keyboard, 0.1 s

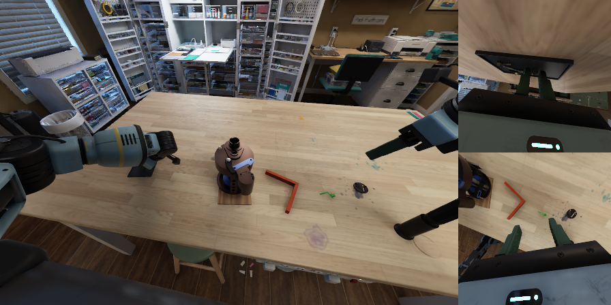R 357 245 257, -16 93 34, 91 0 42, 56. L -364 497 431, -69 71 16, -23 0 -97, 18. Base. Head 10 45. Camera 518, 0 70 71, 100 0 0

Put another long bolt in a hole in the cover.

L> f1 x18
